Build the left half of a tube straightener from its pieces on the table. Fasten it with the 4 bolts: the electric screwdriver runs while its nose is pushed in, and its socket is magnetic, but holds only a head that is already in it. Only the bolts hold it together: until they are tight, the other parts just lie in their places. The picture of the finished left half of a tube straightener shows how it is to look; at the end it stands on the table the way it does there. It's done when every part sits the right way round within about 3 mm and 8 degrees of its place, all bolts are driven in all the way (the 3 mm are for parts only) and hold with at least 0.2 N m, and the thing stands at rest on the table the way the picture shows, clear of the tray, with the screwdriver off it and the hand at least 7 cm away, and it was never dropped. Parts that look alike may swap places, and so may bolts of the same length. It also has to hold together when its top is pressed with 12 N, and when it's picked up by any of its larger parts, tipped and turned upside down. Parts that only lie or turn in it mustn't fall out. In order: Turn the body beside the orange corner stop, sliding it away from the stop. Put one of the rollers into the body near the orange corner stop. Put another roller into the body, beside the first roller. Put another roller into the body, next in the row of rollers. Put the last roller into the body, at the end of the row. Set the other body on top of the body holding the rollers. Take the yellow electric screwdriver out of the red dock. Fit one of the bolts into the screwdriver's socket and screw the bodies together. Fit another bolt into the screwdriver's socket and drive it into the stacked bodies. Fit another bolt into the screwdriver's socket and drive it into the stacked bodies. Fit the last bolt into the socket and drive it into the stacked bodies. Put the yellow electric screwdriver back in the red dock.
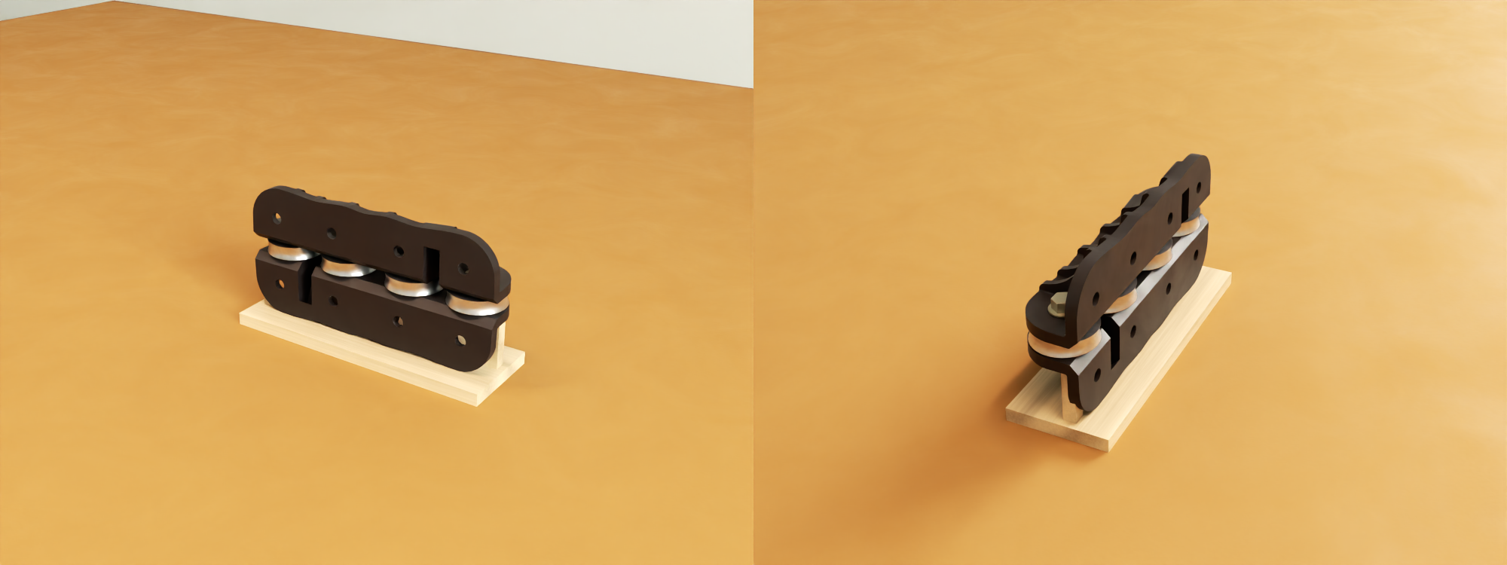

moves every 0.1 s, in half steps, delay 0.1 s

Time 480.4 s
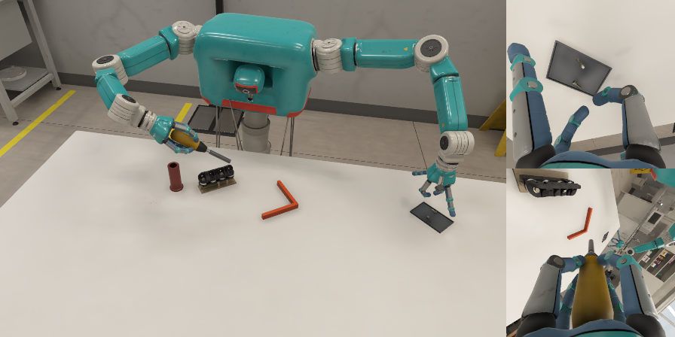C541 R457669468585553501551419471028t500481623i521500622m500523622r479500622e382644534 L650710456501600502404502473012t500513611i595500610m500487611r404500608e639617515

L517532501
L504526501
hold
L500502503
hold
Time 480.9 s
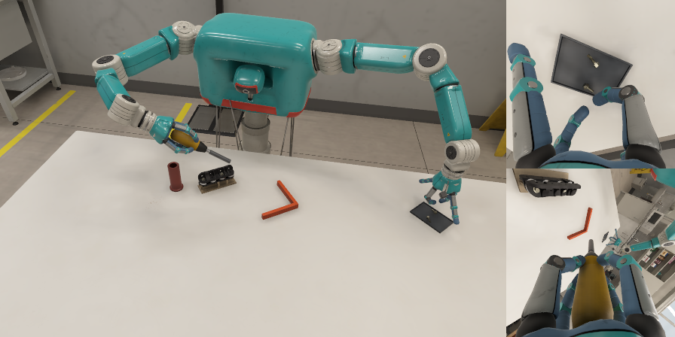C541 R457669468585553501551419471028t500481623i521500622m500523622r479500622e382644534 L655718456500600500402500478012t500513611i595500610m500487611r404500608e638621512

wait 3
Rr534499477
Ri466499476r534499477
Ri466499476r534499477
Ri466499476r534499477
Ri466499476r534499477
Ri466499476r534499477
Ri466499476r534499477
Ri466499476r534499477
Ri466499476r534499477
Ri466499476r534499477
Ri466499476r534499477
Ri466499476r534499477
Ri466499476r534499477
Ri466499476r534499477
Ri466499476r534499477
Ri466499476r534499477
Ri466499476r534499477
Ri466499476r534499477
Ri466499476r534499477
Ri466499476m500465477r534499477
Ri466499476r534499477
Ri466499476r534499477
Ri466499476r534499477
Ri466499476r534499477
Ri466499476r534499477
Ri466499476r534499477
Ri466499476r534499477
Ri466499476r534499477
Ri466499476r534499477
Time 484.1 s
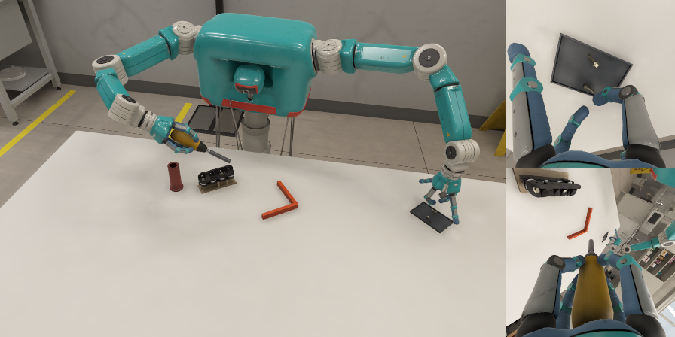C541 R457669468585553501551419471028t500481623i521500622m500523622r479500622e382644534 L655718456501600500402501478012t500513611i595500610m500487611r404500608e638621512

Ri466499476r534499477
Ri466499476r534499477
Ri466499476r534499477
Ri466499476r534499477
Rt500526484i466499476r534499477
Ri466499476r534499477
Ri466499476r534499477
Ri466499476r534499477
Ri466499476r534499477
Ri466499476r534499477
Ri466499476r534499477
Ri466499476r534499477
Ri466499476r534499477
Ri466499476r534499477
Ri466499476r534499477
Ri466499476r534499477
Ri466499476r534499477
Ri466499476r534499477
Ri466499476r534499477
Ri466499476r534499477
Ri466499476r534499477
Ri466499476r534499477
Ri466499476r534499477
